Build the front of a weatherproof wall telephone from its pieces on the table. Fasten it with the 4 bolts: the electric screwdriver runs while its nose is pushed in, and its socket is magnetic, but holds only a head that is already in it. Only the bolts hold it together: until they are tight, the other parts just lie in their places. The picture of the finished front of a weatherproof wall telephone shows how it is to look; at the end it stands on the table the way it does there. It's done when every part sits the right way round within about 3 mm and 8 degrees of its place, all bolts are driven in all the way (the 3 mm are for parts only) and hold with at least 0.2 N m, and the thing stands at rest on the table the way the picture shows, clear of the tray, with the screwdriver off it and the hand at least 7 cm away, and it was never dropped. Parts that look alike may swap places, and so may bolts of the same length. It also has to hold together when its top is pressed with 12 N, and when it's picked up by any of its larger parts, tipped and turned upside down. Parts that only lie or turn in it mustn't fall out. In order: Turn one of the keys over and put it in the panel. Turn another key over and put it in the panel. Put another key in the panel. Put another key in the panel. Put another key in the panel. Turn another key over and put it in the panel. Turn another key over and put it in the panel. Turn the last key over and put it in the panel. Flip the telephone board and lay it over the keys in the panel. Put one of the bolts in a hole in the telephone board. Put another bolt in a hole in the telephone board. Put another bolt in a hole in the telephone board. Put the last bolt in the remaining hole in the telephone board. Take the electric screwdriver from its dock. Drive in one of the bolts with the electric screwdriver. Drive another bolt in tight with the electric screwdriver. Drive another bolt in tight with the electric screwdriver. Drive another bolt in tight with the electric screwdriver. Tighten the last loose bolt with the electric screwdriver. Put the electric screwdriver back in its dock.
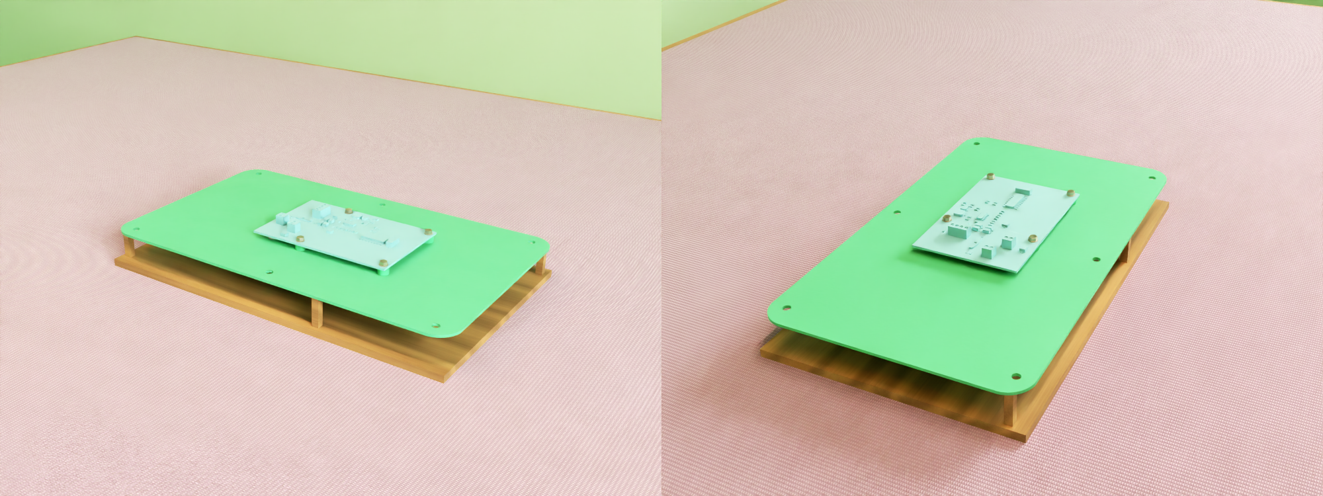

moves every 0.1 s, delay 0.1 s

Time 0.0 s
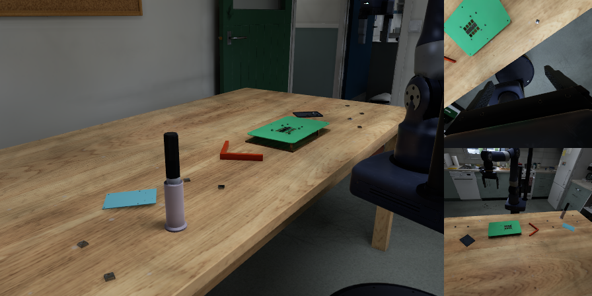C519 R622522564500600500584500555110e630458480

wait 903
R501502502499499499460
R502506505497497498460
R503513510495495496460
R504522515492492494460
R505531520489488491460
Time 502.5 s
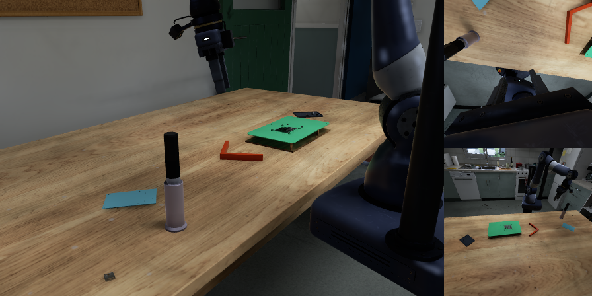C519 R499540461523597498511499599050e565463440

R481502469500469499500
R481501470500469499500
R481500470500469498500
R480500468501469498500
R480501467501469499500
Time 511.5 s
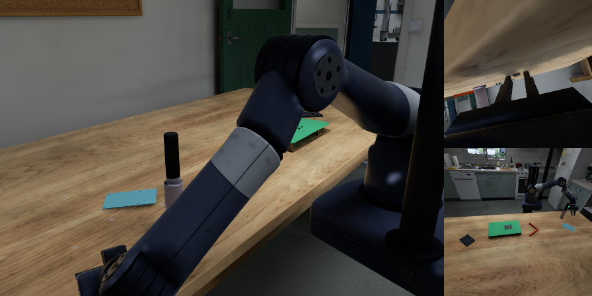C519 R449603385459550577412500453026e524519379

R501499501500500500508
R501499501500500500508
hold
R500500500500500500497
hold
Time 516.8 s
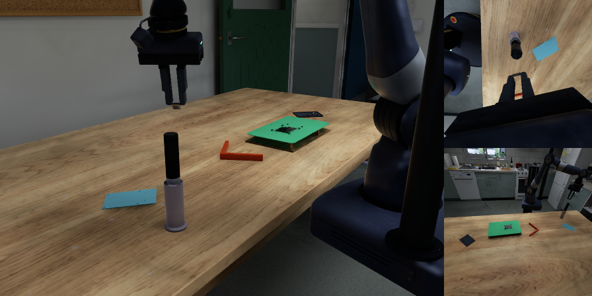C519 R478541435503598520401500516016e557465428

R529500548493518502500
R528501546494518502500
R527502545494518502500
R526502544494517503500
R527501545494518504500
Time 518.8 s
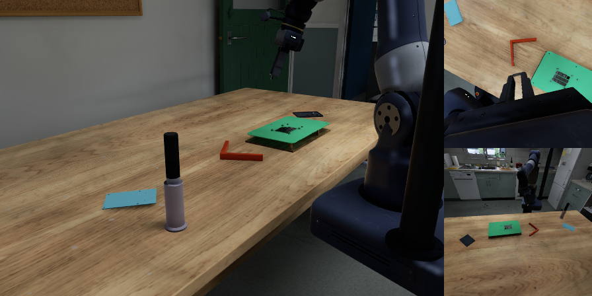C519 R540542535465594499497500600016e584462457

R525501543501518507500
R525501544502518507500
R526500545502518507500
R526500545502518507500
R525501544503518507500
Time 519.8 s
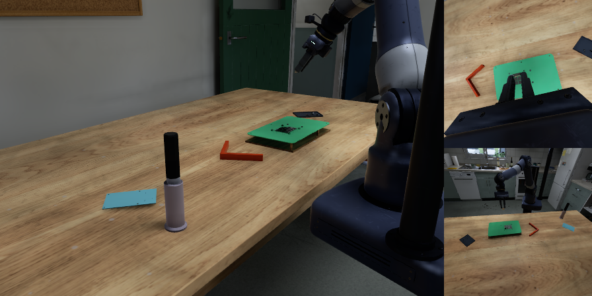C519 R568547583453581535560500580016e594473482

R507533516502504502500
R505538511
R503540507501500501500
R502540506501500502500
R503540507
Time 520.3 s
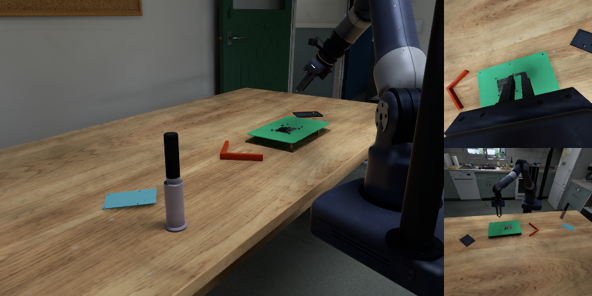C519 R571568589451579538562501578016e596481493

R505541508501500501500
R506540509502500501500
R506537509
R505534508
R503525505501500501500
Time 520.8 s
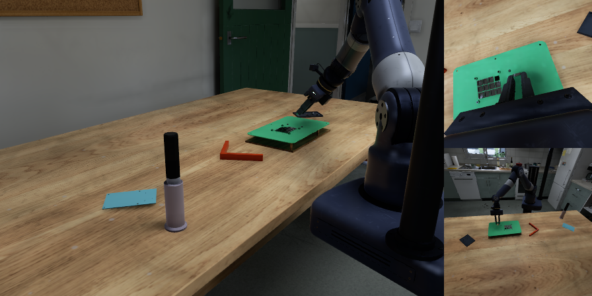C519 R573590594451577539562500578016e598494504

R502515502
R501506500
hold
hold
hold
hold
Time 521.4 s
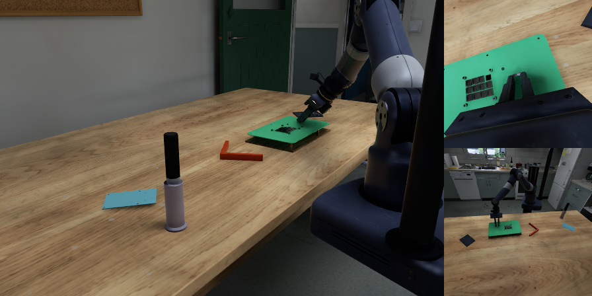C519 R574594595450577540562500578016e598496506

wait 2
R501500499
R501501499
R501502499
R501502499
R501502499
R500501499
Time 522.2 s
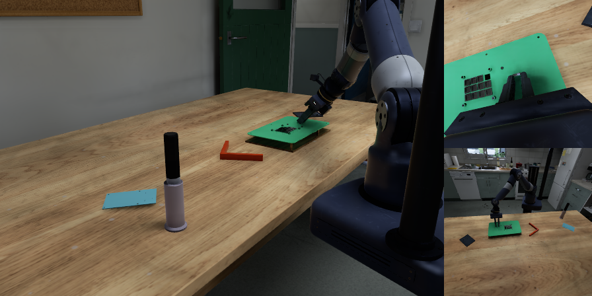C519 R574595595450577540562500578016e599497506

R500501498
R500499499
hold
hold
hold
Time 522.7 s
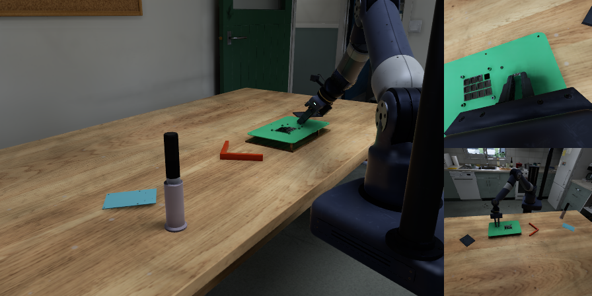C519 R574595595450577540562500578016e599497506

hold
hold
hold
hold
R500499499500500500514
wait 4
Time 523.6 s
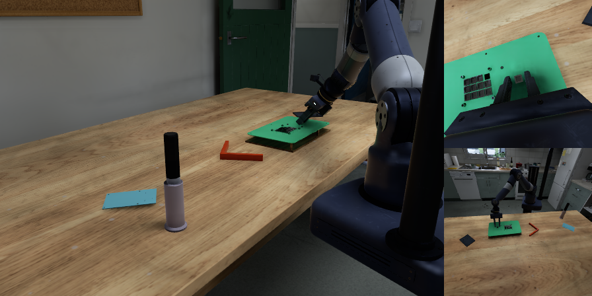C519 R574595595450577540562500578030e599497506

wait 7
R500499499500500499505
R500498499498500497500
R500497499495500494503
R500496499492500489500
R501496498488500484500
R501497498485500480500
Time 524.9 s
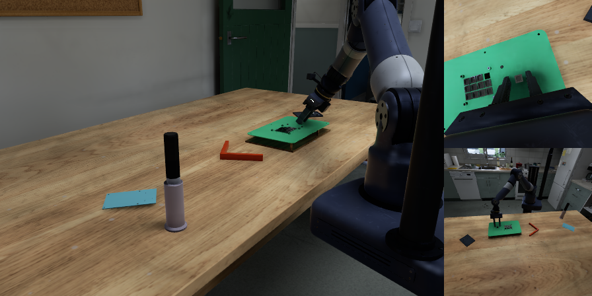C519 R574594595457584534562500578034e596496506

R502497498483500477500
R502498499484500478500
R502498499486500481500
R502499499490500486500
R501499499494500491500
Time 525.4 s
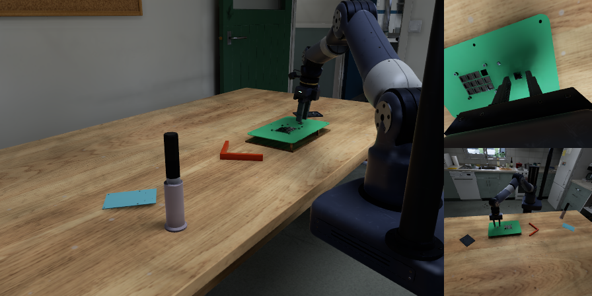C519 R575593594492600506562500578034e586506512

R500499498497500496500
hold
hold
hold
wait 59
R500499499500500500491
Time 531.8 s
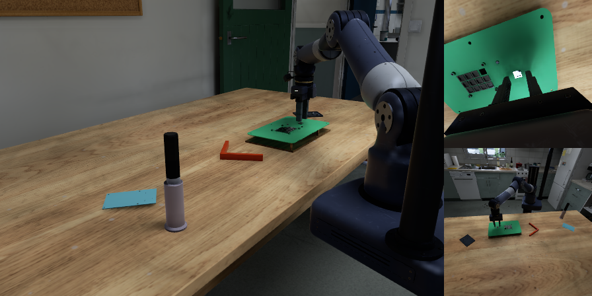C519 R575593594500600500562500578034e584510514

R500500499
R499502499
R500505499
R500506500500501500500
R501505500
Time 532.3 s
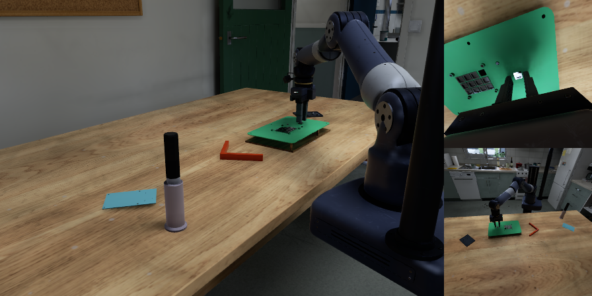C519 R575595594501600500563500578025e584511514

R501504500
hold
hold
R500499499
hold
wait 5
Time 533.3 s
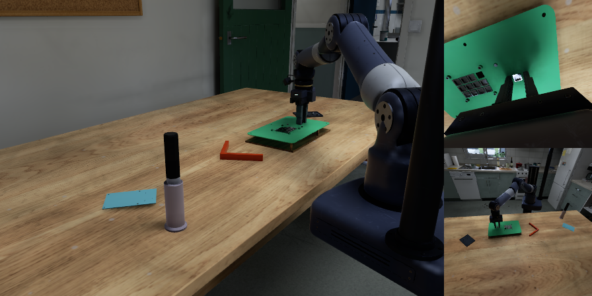C519 R575596594501600500563500578025e584512515

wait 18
R500498499
hold
hold
hold
hold
hold
hold
hold
hold
hold
hold
hold
R500499499
hold
hold
hold
hold
hold
hold
hold
hold
hold
hold
hold
hold
hold
hold
R500499499500500500497
R500499499500500500508
R500499500501500500497
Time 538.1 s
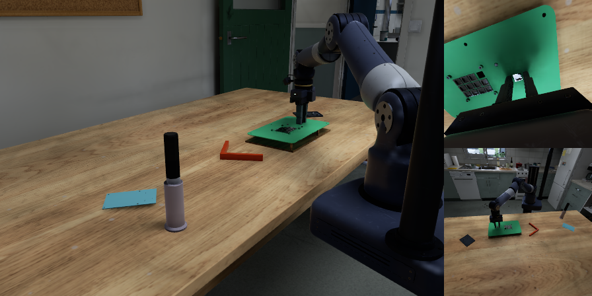C519 R575596594501600500563500578022e584512514

hold
R500499499
R500499499500500500497
R500499499
R500499499500500500497
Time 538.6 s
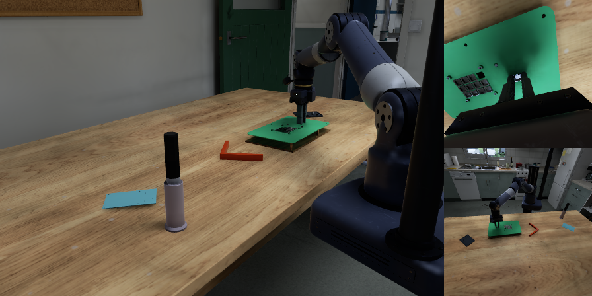C519 R575596595501600501563499578016e584511514

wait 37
R501498499
R500496498
R496492495
R489489490
R480490485
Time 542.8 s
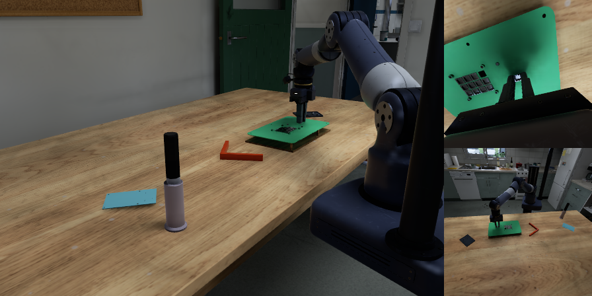C519 R573594593501600500563499578016e582508513

R471493481500499500500
R471498481
R475503483
R484506489
R492506494
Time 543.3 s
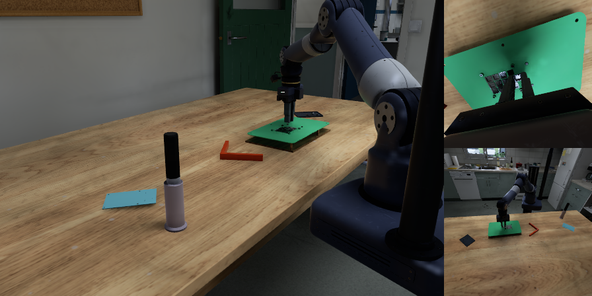C519 R559593585501600501562499578016e576502508

R497504498
hold
hold
hold
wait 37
R500501499
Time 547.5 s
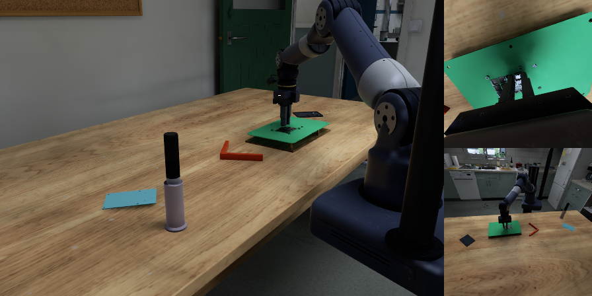C519 R558595584501600500562499578016e575502508

R500502499
R501502499
R501502500
hold
R500501499
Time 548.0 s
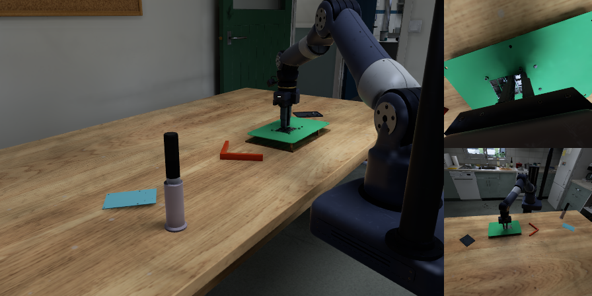C519 R558596584501600500562499578016e575503509

hold
R500500499
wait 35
R500500499500500501505
hold
R501499500
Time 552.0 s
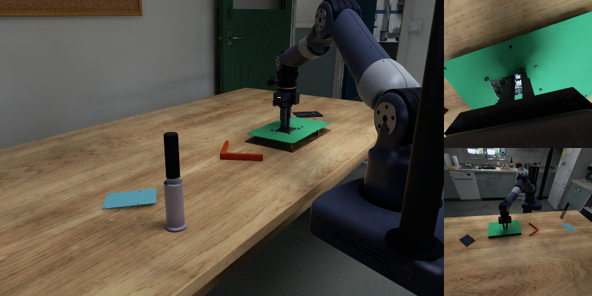C519 R558596584500600500562500578020e575503509

hold
hold
R500499499
hold
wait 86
R500497499
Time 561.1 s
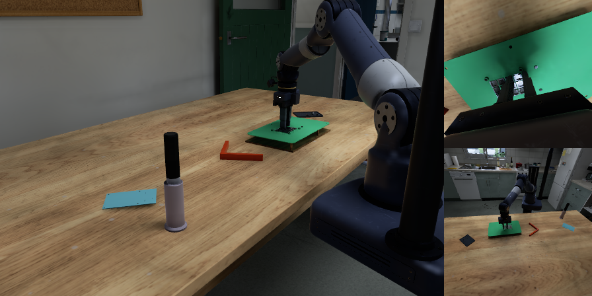C519 R558596584500600500562500578021e575503509

R499494498500499500500
R495488494
R490484488500498500540
R485480480500497500540
R479478473500496500540
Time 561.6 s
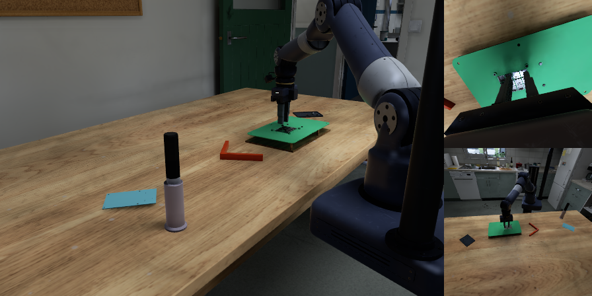C519 R555591581500600500560500580030e574500506

R473481469500494500540
R469486465500493500540
R469493463500493500540
R470497461499493500540
R470501460499493500500
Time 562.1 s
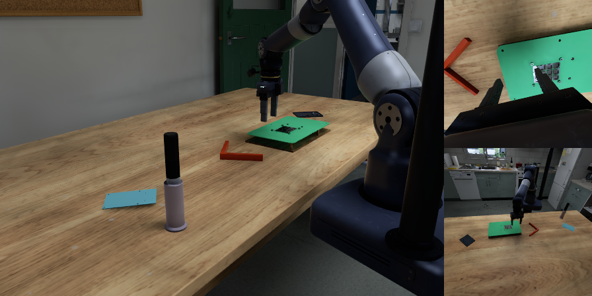C519 R537584561500600500549500587080e567486492

R468502460500493500500
R468500461500493500500
R468499462500492500500
R468499461499492500500
R467498460499493501500
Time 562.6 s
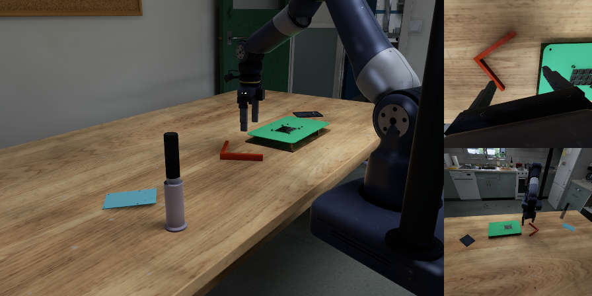C519 R520584542501600501537499593102e560481483

R467499461500493501500
R468500462500493500500
R468501462500492500500
R468502460499492500500
R469501461499493501500
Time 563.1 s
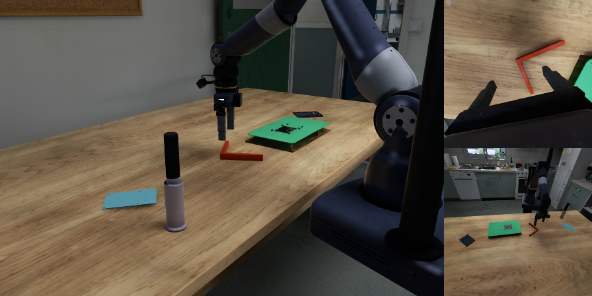C519 R499585519501600501523499597102e550479471

R468500461500493501500
R467500460500493500500
R465500459500492500500
R465499461499492501500
R465499461499493501500
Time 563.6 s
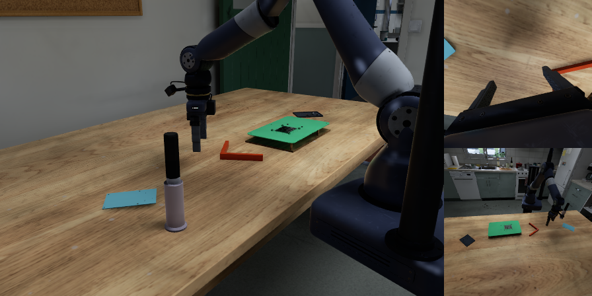C519 R480585498500600501508499600102e541480462

R467499460500493500500
R469498460500493500500
R469497460500492501500
R469498460499492501500
R469500461499493500500
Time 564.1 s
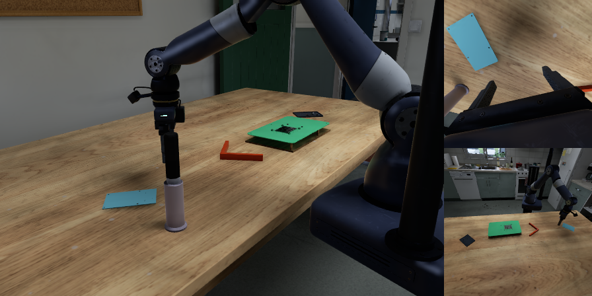C519 R461584476500600500494500600102e531485452

R470505464500495500500
R473511468500496501500
R477515473500497501500
R481516479
R486515484
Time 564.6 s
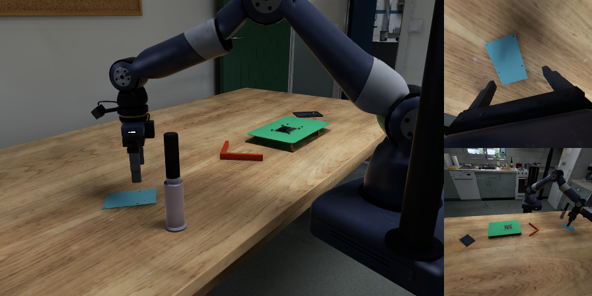C519 R447590461500600501487499599102e522493446

R491511490
R496506495
R499502498
hold
hold
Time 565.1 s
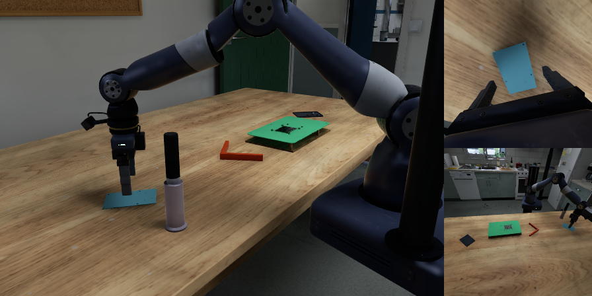C519 R443595457500600501488499599102e518498444

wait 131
R501501500500500500490
R501507499
R502513498
R502517497
R502518497
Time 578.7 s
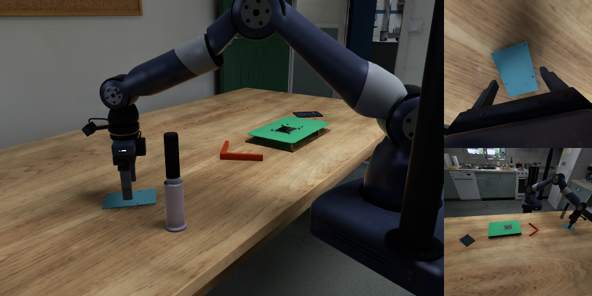C519 R443600457500600501488499599092e517500444

R502514498
R501508500
hold
hold
R501499500
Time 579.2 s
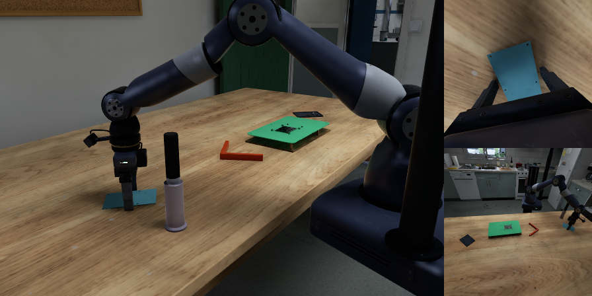C519 R444604456500600501488499599092e515502444

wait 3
R501499500500500500496
hold
R501499500500500500496
R501499500500500500496
R501499500500500500496
R501499500500500500496
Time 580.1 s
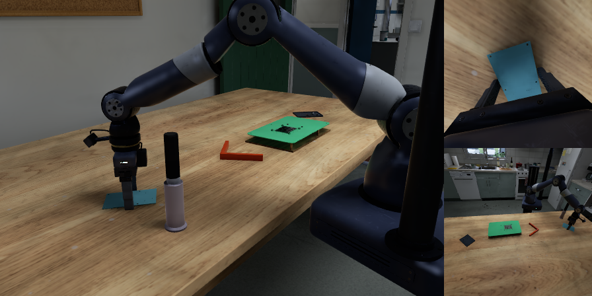C519 R444604456500600501488499599082e515502444

R501499500500500500496
R501499500500500500496
hold
R501499499500500500496
hold
R501499500
hold
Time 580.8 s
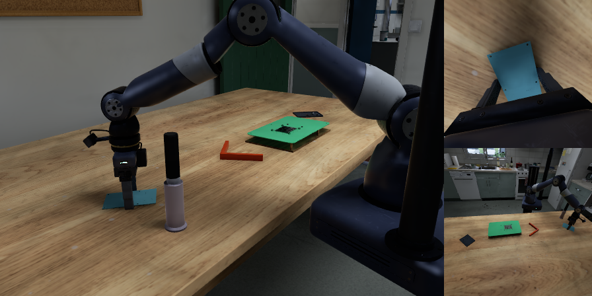C519 R444604456501600501487500599079e515502444

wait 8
R501498500
R500496500
R502491502
R505485504
R509477508499501501500
R513470513499502500500
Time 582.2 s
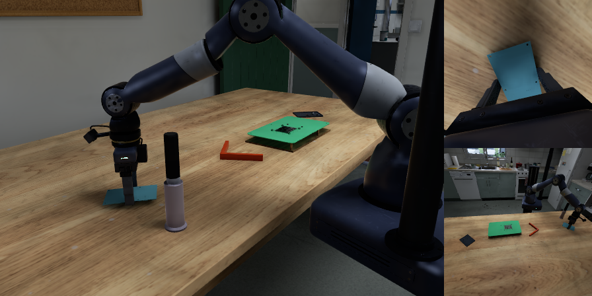C519 R445600457500600500488500599079e518498445

R519469520500504500500
R526472527500505500500
R531479532500505500500
R533487534500505499500
R535494536501506499500
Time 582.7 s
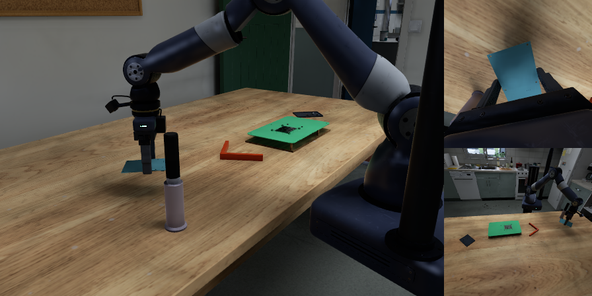C519 R458586471500600500496500600079e530485451

R537498536501507500500
R539499538500507500500
R540499542500507500500
R539500542500506500500
R540500541500506499500
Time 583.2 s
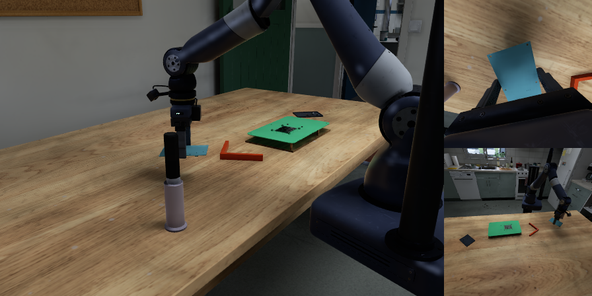C519 R479585492500600500509500600079e542479460

R539501540501507499500
R539502539501507500500
R540501538500507500500
R541499539500507500500
R539498540500507500500
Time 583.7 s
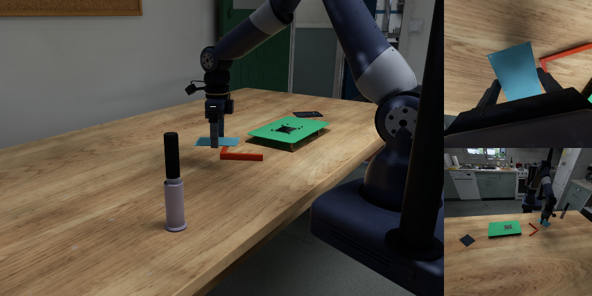C519 R498586511500600500520500598079e550477468

R538498541501507500500
R538500540501506499500
R540501539500506499500
R540500538500507500500
R540499539501507500500
